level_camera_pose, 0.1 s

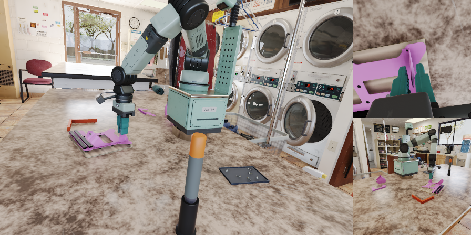R -194 299 749, -1 100 0, 67 1 -74, 14. Camera 371, 3 28 96, 99 -10 0
R452575437499600500567501426014

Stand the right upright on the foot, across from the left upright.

R452574437499600500567501426014
